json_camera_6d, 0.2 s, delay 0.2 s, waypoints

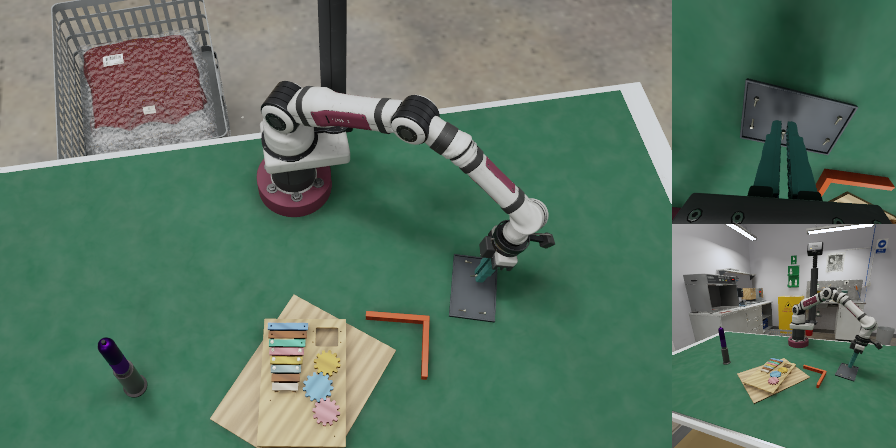R 306 106 1630, -21 49 85, 1 87 -50, 6. Camera 1504, -1 -50 -87
{"arm": {"position": [0.306, 0.106, 1.630], "rotation": [0.978, 0.096, 0.185, 0.010, 0.865, -0.501], "gripper": 0.006}}

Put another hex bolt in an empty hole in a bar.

{"arm": {"position": [0.285, 0.112, 1.623], "rotation": [0.924, -0.039, 0.381, 0.224, 0.861, -0.456], "gripper": 0.000}}
